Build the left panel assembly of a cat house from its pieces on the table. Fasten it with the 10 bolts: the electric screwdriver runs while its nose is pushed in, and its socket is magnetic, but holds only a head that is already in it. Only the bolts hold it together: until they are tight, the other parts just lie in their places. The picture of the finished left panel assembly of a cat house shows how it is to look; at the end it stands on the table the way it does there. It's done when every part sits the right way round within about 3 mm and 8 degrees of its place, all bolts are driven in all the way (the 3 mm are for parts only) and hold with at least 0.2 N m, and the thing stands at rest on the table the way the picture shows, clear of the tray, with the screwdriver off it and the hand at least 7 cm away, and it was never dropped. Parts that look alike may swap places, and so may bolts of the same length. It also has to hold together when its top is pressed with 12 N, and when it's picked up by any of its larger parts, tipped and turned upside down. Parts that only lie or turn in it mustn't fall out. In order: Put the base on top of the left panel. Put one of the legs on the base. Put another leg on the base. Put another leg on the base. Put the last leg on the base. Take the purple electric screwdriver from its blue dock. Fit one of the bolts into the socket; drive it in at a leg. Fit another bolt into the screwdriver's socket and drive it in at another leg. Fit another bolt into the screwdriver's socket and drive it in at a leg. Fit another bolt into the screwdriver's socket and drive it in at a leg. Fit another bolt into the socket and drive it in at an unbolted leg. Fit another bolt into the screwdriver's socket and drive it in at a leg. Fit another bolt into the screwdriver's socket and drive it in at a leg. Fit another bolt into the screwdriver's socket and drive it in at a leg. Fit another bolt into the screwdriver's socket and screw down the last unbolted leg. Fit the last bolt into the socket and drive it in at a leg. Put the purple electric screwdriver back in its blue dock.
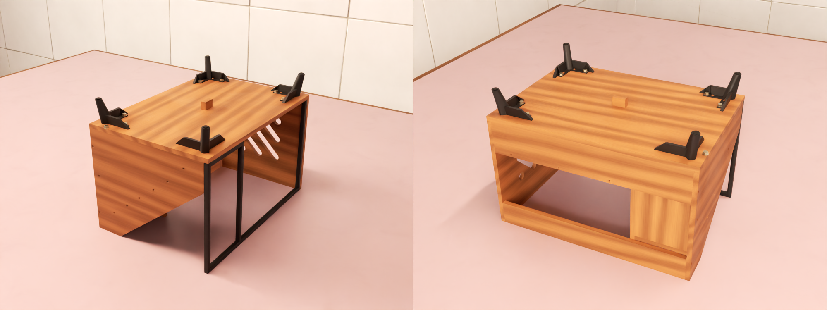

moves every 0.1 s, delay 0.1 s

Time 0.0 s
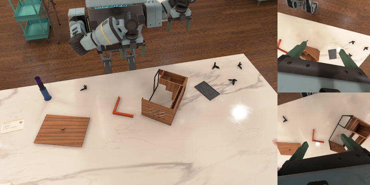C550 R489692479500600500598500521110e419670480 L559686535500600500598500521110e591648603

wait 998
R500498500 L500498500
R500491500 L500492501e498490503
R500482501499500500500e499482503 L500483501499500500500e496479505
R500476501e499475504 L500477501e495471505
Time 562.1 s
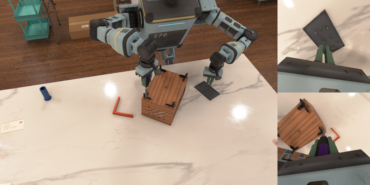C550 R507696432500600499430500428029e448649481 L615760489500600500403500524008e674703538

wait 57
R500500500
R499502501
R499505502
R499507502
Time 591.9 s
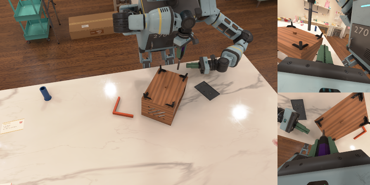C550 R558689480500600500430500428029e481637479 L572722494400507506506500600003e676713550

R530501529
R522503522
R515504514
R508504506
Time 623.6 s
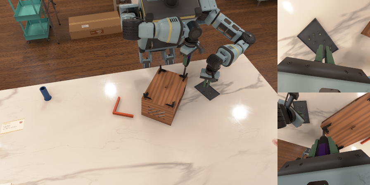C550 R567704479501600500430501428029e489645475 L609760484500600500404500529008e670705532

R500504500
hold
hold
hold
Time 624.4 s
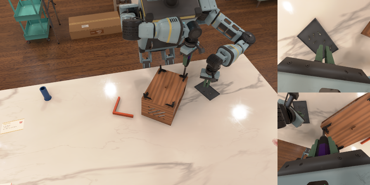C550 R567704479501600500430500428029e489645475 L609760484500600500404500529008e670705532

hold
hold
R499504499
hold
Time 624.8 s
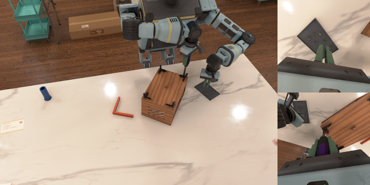C550 R567704479501600500430500428029e490645475 L609760484500600500404500529008e670705532

hold
R500504500 L499502499
L499505499500499500500
R500505500 L500510500
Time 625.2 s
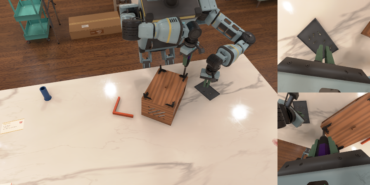C550 R567704479501600500430501428029e489645475 L609760484500600500404500529008e670705532

L500515500500499500500
L500517500
L500516499500499500500
L500512500
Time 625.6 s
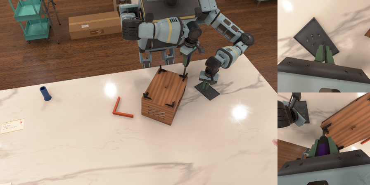C550 R567704479501600500430500428029e489645475 L609766484500600500404500528008e669707532

L501509500
L501506500
L501503499
hold
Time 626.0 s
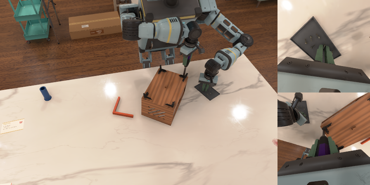C550 R567704479501600500430500428029e489645475 L609770484500600500404500527008e668709533

hold
L500500500500500500497
hold
hold
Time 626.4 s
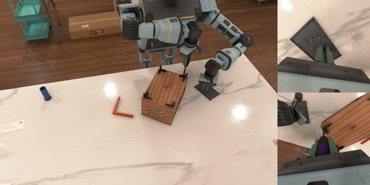C550 R567704479501600500430500428029e489645475 L609770484500600500404500527006e668709533

hold
hold
hold
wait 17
L500497500
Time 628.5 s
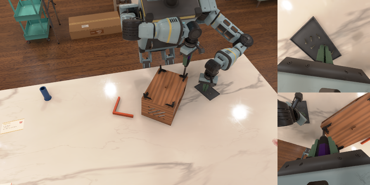C550 R567704479501600500430500428029e489645475 L609770484500600500404500527003e668709533

L500494500500499500500
L500490500500497501500
L499488500500494502500
L496486501501486504500
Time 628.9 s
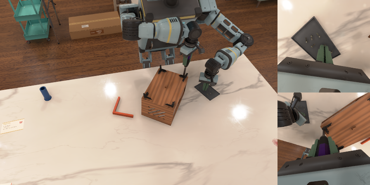C550 R567704479501600500430500428029e489645475 L609768484499600500403500525003e669708533

L493486502503478506500
L491487502504470509500
L489489502505464510500
L488491502508460511500
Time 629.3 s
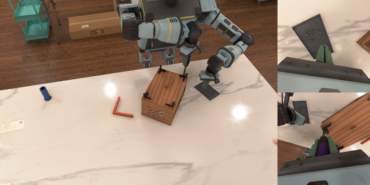C550 R567704479501600500430500428029e489645475 L606761484490600501401490495003e670708534

L488491503510459512500
L489490503511459511500
L488489503513460511500e505502508
L488488503515460511500
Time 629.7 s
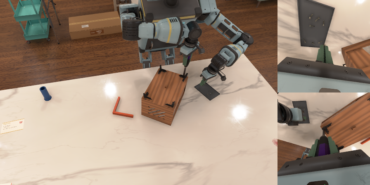C550 R567704479501600500430500428029e489645475 L601757486470595503430480431003e672711539

L488488502516461511500
L488488503518462511500
L488489504521464511500
L488489504523464511500
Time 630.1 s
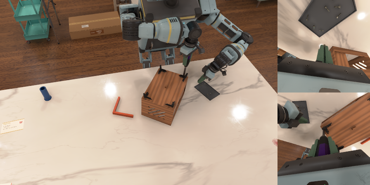C550 R567704479501600500430500428029e489645475 L596752487455589504475492403003e673712542

L488488503524465511500
L488488503525466510500e503501507
L488488503527468510500
L489487503529469511500
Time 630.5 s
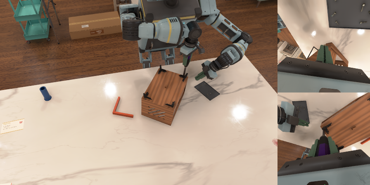C550 R567704479501600500430500428029e489645475 L591747489439579505526526407003e673713545

L490486503530470511500
L489486503531471510500
L488487503533473510500
L489487503534475510500e502500504
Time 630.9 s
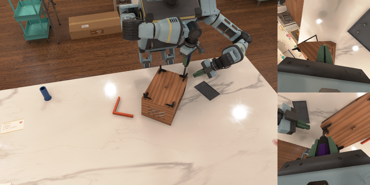C550 R567704479501600500430500428029e489645475 L586741490424565506553566447003e674714548

L490487503536476510500
L490487503537478510500
L489487503537479510500
L489487503538481509500
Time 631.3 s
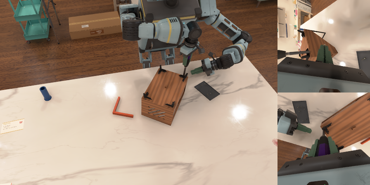C550 R567704479501600500430500428029e489645475 L581735492413549507550586508003e675715549

L490488503539484509500e501500502
L491488503540485510500
L492487503541486510500
L492487503541489510500
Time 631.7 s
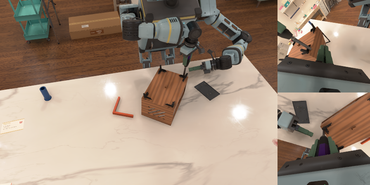C550 R567704479501600500430500428029e489645475 L576729493405530507525565572003e675716551

L492487502540491509500
L492488502536493508500e500499499
L493490502531495507500
L495493501522497505500
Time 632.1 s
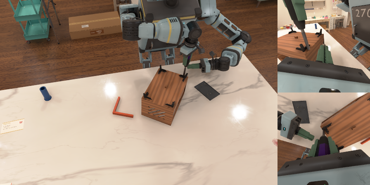C550 R567704479501600500430500428029e489645475 L573723494401513507509517598003e675716551

L497496501514498504500
hold
hold
L500500499500500500500
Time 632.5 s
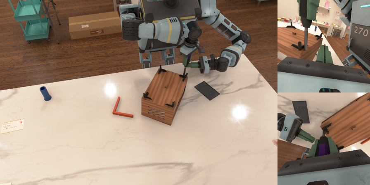C550 R567704479501600500430500428029e489645475 L572722495400507506506500600003e675716552

hold
hold
hold
hold
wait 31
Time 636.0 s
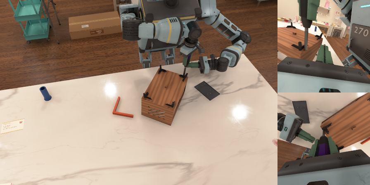C550 R567704479501600500430500428029e489645475 L572722494400507506506500600003e675716551

hold
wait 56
R500489499
R501466499
R501462501
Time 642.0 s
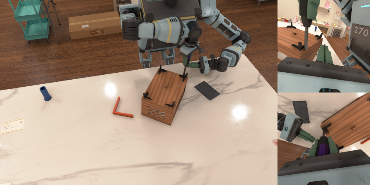C550 R567701479501600500430501428029e489643476 L572722494400507506506500600003e675716551

R501476504
R503490509
R505492515
R508492523
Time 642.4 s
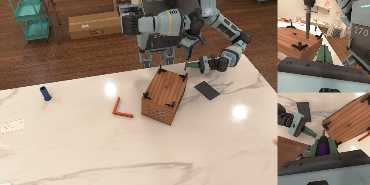C550 R567692481501600500430501428029e490640477 L572722494400507506506500600003e675716551

R509493528e511489508
R508496526
R506499520
R504502511
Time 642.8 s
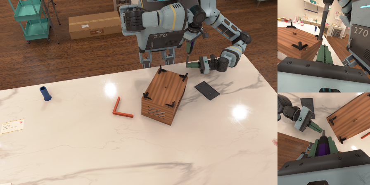C550 R571689492501600500430500428029e495635481 L572722494400507506506500600003e675717551

R501504505
R500503501 L500500500
hold
hold
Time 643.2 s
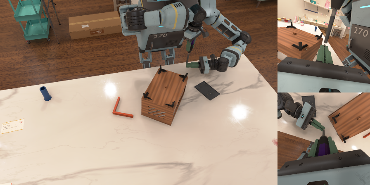C550 R572690494501600500430500428029e495636481 L572722494400507506506500600003e675717551

hold
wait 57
R500501500
R501503500
R500504500
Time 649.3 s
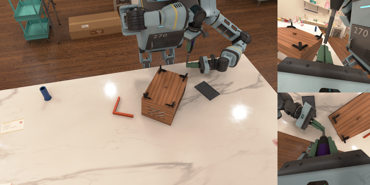C550 R572691494501600500430501428029e496636480 L572722494400507506506500600003e675717551

R500505501
R499505500
R499506499
R499506499
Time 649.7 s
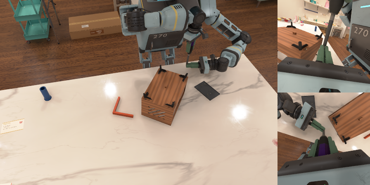C550 R572693494501600500430501428029e496637480 L572722494400507506506500600003e675717551

R500506500
hold
hold
hold
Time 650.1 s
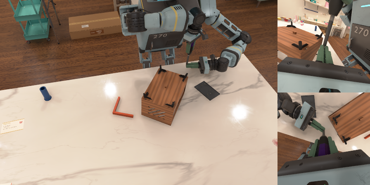C550 R572694494501600500430501428029e496637480 L572722494400508506506500600003e675717551

R500499500500500500500 L500500500500500500500
hold
hold
hold
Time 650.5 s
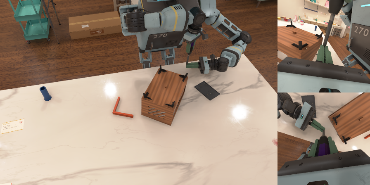C550 R572693494501600500430501428029e496637480 L572722494401508506506500600002e675716551

hold
L500499500
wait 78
L500499500500500500507
hold
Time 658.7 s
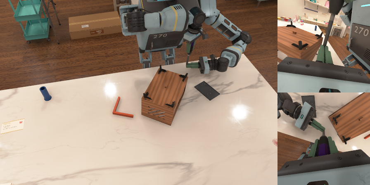C550 R572693494501600500430501428029e496637480 L572722494401508506506500600002e675716551

hold
hold
R500500500 L502499500
R500497500 L505498500
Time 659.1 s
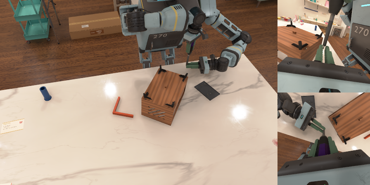C550 R572693494501600500430501428029e496637480 L572722494401508506506500600008e675716551

R497495499 L510499499498500499500
R493493497 L515503498496501497500
R487491491 L520509496491502493500
R479492483 L524515494485503487500
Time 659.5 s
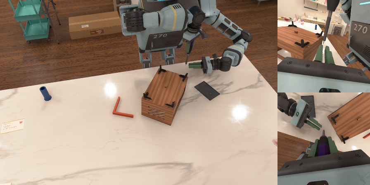C550 R570691493501600500430501428029e494637480 L577723494401512507507504600008e676715553

R470495476 L525520491479506481500
R464499473 L525525489475509477500
R461501470 L526528487473512474500
R460501467 L529529487473514473500
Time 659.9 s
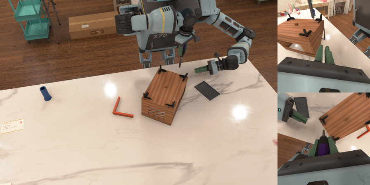C550 R555690481501600500430501428029e477640477 L589734489412547508527535590008e679708550

R459501466e460509501 L530528487475517473500e500486487
R457502465 L531527487477519473500
R457503465 L531525486479522473500
R458504465 L530525487481524473500
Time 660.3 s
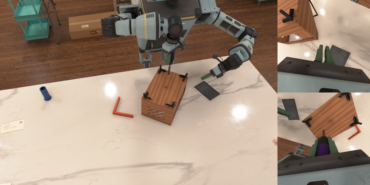C550 R539691468501600500430501428029e464643478 L601744484436577506560545566008e679704546

R459502465 L530523488484525472500
R460499467e474507508 L531522488487526472500
R461499469 L530520487490526474500
R464502472 L526518488492524477500
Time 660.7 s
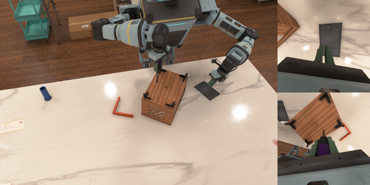C550 R521692453501600500430501428029e451649480 L615754479474596504593524527008e676702539

R471506477 L521513491495519481500e494494488
R481508484 L514509495497512487500
R490508491 L508505498499507492500
R497507496
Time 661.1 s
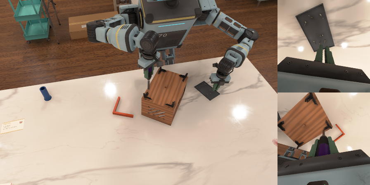C550 R510696444501600500430501428029e443653482 L623760475500600501600500501008e673700533

R500503499 L500500500
R501501500
hold
hold
R500499500
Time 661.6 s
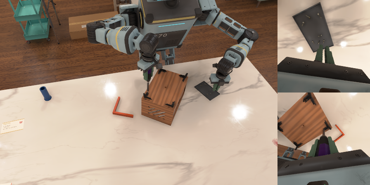C550 R510697443501600500430501428029e443653482 L623760475500600501600500501008e673700533

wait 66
R500500500
R500502499
R501504499
R501506499
R501506500
